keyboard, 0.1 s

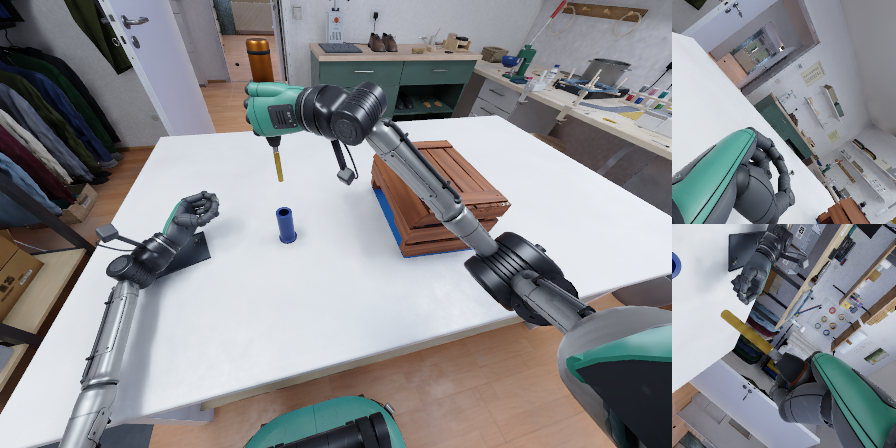R -121 171 448, -32 12 94, -93 15 -33, 0, tips 34 64 102, 20 39 66, 6 38 66, -10 34 62, -22 32 59. L -264 378 408, 90 -11 41, 42 6 -91, 0, tips 18 -40 106, 19 -52 108, 6 -45 65, -10 -42 57, -21 -41 52. Base. Head -14 37. Camera 1243, 3 74 68, 100 -4 0

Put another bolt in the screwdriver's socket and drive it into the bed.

R> a20 f4 w3 e1 L> d2 r6 w1 q1 l1
